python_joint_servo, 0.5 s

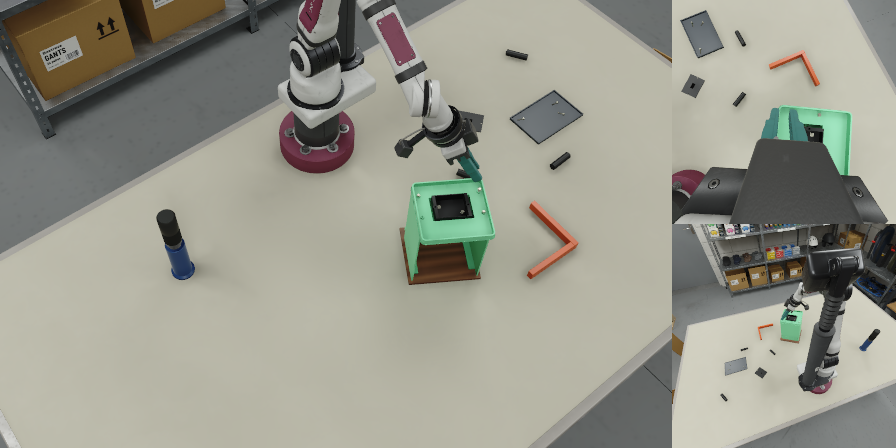R joints 2 9 117 22 53 -99, 379 89 989, 25 41 -88, 85 -52 0, 14. Camera 898 -643 2135, -43 33 -84, 61 79 0
arm.servo_j([0.037, 0.151, 2.047, 0.392, 0.927, -1.725])
arm.gripper.move(0.014)

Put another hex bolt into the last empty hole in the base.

arm.servo_j([-0.331, 0.169, 1.972, 0.113, 1.018, -1.201])
